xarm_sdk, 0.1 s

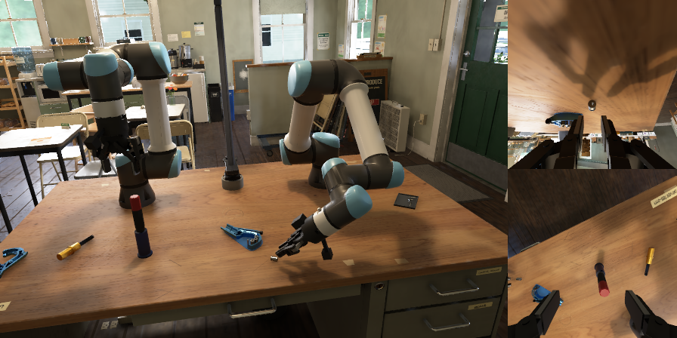R 553 -330 331, 1 0 -100, -42 -91 -1, 85. L 609 107 53, -36 -64 -68, 87 -50 1, 25. Camera 1472 -83 659, -92 12 -37, 14 99 -4
right.set_servo_cartesian([552.7, -329.8, 330.9, -179.7, -0.4, -24.9])
right.set_gripper_position(848)
left.set_servo_cartesian([609.3, 107.1, 52.6, 179.1, 46.8, 59.5])
left.set_gripper_position(249)

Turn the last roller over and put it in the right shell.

left.set_servo_cartesian([607.0, 103.6, 46.2, 179.4, 46.9, 59.5])
